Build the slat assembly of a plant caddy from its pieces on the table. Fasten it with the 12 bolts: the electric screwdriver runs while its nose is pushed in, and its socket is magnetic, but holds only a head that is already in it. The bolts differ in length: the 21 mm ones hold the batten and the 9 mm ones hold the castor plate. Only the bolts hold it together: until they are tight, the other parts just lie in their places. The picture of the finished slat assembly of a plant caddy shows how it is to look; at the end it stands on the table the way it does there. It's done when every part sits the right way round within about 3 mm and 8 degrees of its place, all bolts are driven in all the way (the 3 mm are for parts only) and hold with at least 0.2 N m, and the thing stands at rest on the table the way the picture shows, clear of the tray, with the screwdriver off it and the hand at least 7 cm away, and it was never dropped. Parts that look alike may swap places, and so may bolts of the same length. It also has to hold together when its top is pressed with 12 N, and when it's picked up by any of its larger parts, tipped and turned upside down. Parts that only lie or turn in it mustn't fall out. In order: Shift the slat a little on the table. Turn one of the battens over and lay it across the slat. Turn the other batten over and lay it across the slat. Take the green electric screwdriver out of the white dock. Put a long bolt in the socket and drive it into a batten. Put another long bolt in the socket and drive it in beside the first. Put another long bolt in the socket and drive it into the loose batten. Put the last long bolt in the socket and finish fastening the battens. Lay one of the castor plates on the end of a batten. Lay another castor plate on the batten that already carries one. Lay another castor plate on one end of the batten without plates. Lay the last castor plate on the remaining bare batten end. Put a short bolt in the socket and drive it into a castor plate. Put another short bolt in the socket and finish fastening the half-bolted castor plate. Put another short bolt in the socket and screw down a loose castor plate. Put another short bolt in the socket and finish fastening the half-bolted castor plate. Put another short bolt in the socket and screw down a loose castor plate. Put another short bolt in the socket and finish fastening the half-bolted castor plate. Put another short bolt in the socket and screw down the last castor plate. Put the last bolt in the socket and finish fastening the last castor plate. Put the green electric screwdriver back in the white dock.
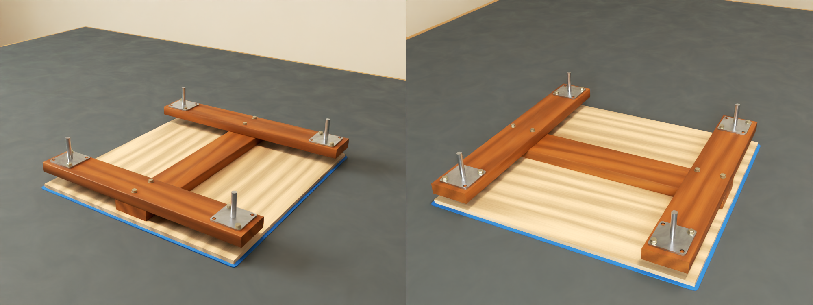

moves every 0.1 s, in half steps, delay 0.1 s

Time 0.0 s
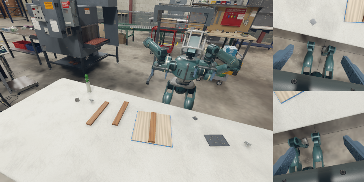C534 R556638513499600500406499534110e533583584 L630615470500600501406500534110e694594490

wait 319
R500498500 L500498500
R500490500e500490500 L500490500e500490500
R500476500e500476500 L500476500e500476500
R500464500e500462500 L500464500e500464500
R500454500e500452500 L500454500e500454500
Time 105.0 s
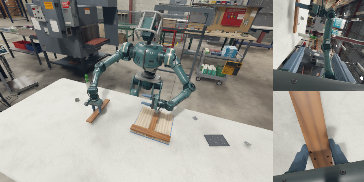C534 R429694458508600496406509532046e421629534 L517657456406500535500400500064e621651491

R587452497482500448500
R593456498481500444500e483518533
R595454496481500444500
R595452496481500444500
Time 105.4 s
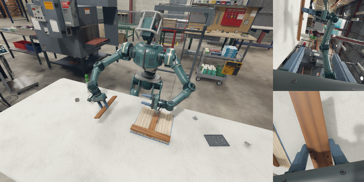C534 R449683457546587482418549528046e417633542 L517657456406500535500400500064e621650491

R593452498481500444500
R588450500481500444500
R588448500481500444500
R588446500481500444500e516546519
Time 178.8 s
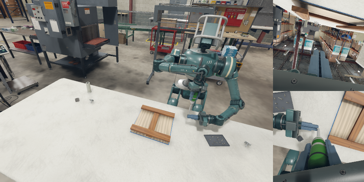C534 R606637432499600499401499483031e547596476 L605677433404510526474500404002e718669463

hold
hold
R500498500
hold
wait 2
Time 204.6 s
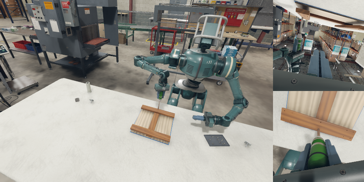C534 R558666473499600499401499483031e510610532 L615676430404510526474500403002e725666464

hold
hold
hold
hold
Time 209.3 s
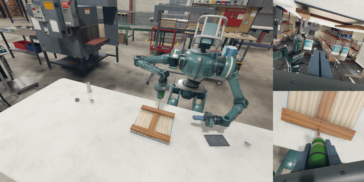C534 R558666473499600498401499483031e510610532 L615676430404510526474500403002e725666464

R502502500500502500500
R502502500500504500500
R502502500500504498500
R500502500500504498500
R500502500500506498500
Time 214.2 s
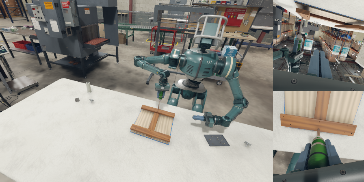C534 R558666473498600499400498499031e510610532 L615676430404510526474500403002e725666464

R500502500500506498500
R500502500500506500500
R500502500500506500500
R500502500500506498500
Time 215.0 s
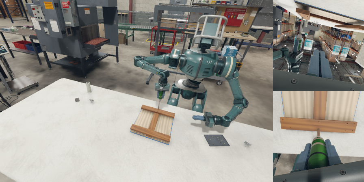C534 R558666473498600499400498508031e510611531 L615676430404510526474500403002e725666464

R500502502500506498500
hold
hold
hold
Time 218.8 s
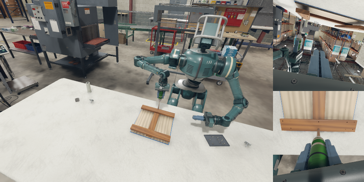C534 R558666473498600499401499511031e510611532 L615676430404510526474500403002e725666464

R500498500500508498500
R502498500500510500500
R502498500500510500500
R500498500500508498500
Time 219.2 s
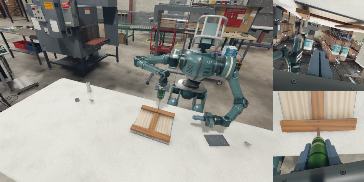C534 R558666473498600499402498518031e510611531 L615676430404510526474500403002e725666464

R500498500500508498500
R502498500500510500500
R502498500500510500500
R500498500500508498500
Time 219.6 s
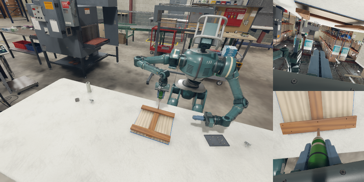C534 R558666473498600499403499524031e510611531 L615676430404510526474500403002e725666464

R500498500500508498500
R502498500500510500500e500492500
R502498500500508500500 Le500498498
R500498500500504498500e500496500
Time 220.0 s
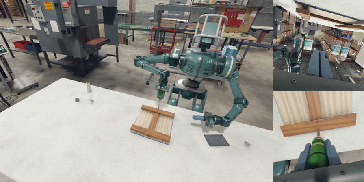C534 R558666473498600499405499531031e510610531 L615676430404510526474500404002e725665464

hold
hold
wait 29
R502502502
R500506502
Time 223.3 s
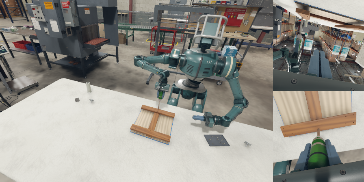C534 R558666473499600499405499531031e510610532 L615676430404510526474500403002e725666464

R500508500
R500510500
hold
hold
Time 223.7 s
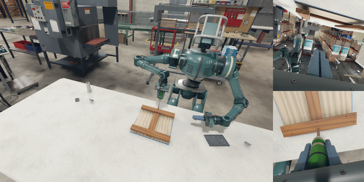C534 R558666473499600499405499530031e510610532 L615676430404510526474500403002e725666464

hold
hold
hold
hold
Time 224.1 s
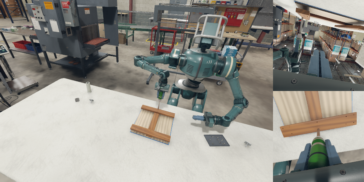C534 R558666473499600499405499531031e510610532 L615676430404510526474500403002e725666464

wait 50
R500504500 L498500500
R500486500 L488502503
R502462498 L475504508
R515436489500498500500 L471502510
R530424476500492500500 L473502508
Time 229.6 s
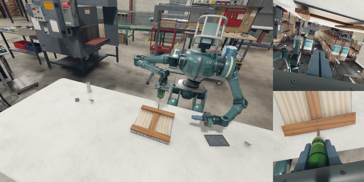C534 R559661472499600499405500531031e510608530 L611677431404510526474500404002e722667463

R548434458500486500500 L477504506
R563448445500482500500 L484504505
R569454440500480500500e537474401 L486502503
R569452440500480500500 L486500505
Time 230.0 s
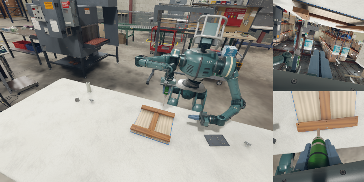C534 R572646461499600499402499518031e516603510 L606677433404510526474500403002e719667463

R569456440500480500500
R572460438498480500500
R574468436498478500500
R576478436498478500500
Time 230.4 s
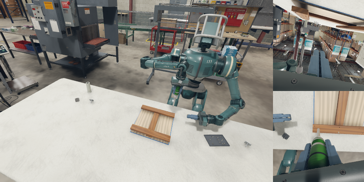C534 R586638449499600499400499504031e529598491 L605677433404510526474500403002e718667463

R576488436498478500500e570484434
R572496438498478500500
R556502451500482500500
R539506463500488500500
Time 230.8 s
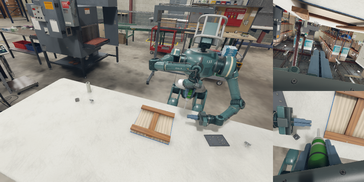C534 R602636435499600499401499487031e544596478 L605677433404510526474500403002e718668463

R522512480498494498500
R509516493
R500512500
hold
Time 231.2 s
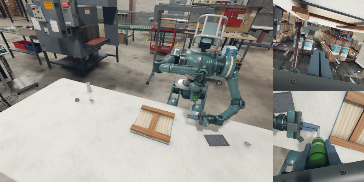C534 R606639432500600499401500483031e546598476 L605677433404510526474500403002e718668463

hold
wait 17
R500500502
R500504504
R497506506
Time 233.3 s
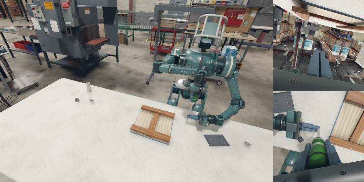C534 R606639432500600499401500483031e546598476 L605677433404510526474500403002e718668463

R497506508
R499506506
R500506502
hold
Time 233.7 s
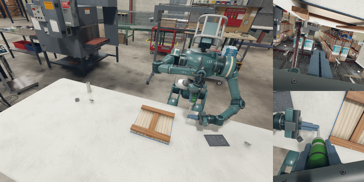C534 R606641433500600499401500483031e545599477 L605677433404510526474500404002e718668463

hold
R500500502500500502500
hold
hold
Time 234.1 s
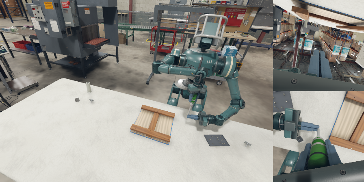C534 R606641433500600498401499483031e545599477 L605678433404510526474500404002e718668463

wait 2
R500500500500502500500
R500500500500518500500
R500500500500536500500
R500500500500544500500e502492500
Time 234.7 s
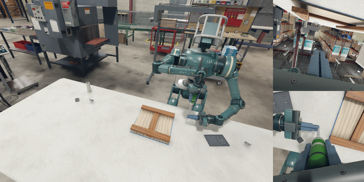C534 R606641433500600498400499493031e545599477 L605678433404510526474500403002e718668463

R500500500500546502500
R500498500500546502500
R500500500500546500500
R500500500500546500500
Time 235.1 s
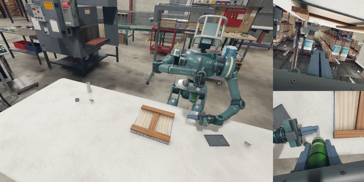C534 R606641433499600499404499528031e545598477 L605677433404510526474500403002e718668463

R500498500500546500500
R500498500500546502500
R500498500500546502500e502490500
R500500500500546500500
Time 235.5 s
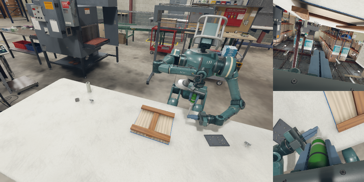C534 R606641433499600499420499560031e545597477 L605677433404510526474500404001e718668463

R500500500500544500500
R500500500500528502500
R500500500500510502500
hold
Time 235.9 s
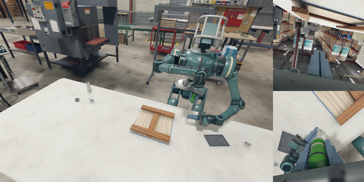C534 R606642433498600500438499579031e546597477 L605678433404510526474500404001e718668463

hold
hold
hold
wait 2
L500500500500500500514
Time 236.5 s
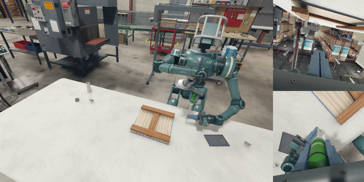C534 R606642433498600500439499579031e546597477 L605677433404510526474500403002e718668463

L500500500500500500508
L502500500
R489490507500494500500 L516498495
R475484516500484498500 L535496491
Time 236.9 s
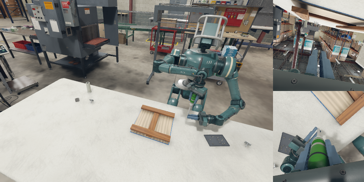C534 R604641434498600500436499577031e545597477 L608677432404510526474500403007e720668463

R451488532500470498500 L548500484493502489500
R426502546500456500500 L556504479482504474500
R415510553500450500500e426510566 L561508473475506462500
R415510557502448500500 L561512471470506453500
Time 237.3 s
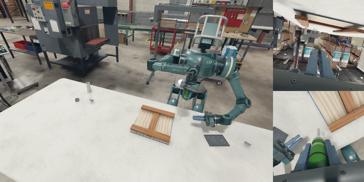C534 R591641442499600499417500555031e531598488 L618678428408530526471494405007e729659458

R415510557502446502500 L561514469468508451500
R413508557502446502500 L561516469470510451500
R411508557502448500500 L563518467472512451500
R413510555500448500500 L565518469474512452500
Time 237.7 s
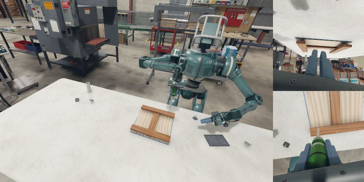C534 R571643455499600499402499517031e518602507 L632682421428566521460484410007e735646450

R417514553500448500500 L567520470474514452500
R426520548502452500500 L567522468474516450500
R451534532500468500500e483510561 L567524468476516448500
R479550514 L567526468478518448500
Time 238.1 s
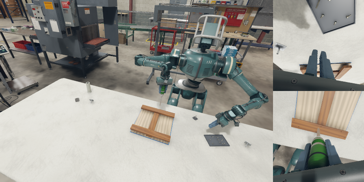C534 R556649465500600498401500484031e511605526 L647687414461591511444486418007e734639444

R496548506500498502500 L567528470480518450500
R500534502 L565528471484516452500
R500522500 L548524478487512463500
R500518500 L527522486492508477500
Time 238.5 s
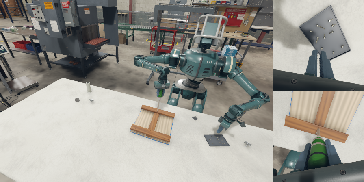C534 R555657466499600498401499483031e511608527 L661693408495600502432498427007e730637441

R500512500 L513524493497504490500
L504524496
L500516500
L500506502500500500500
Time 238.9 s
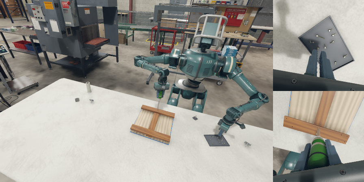C534 R555659466499600498401499483031e511609527 L662697407500600500430500428007e729638441

hold
hold
hold
hold
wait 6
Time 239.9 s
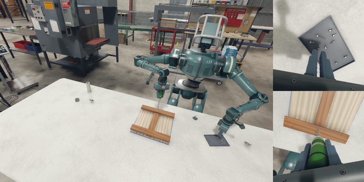C534 R555659466499600498401499483031e511609527 L662697407500600500430500428007e729638441

hold
hold
hold
hold
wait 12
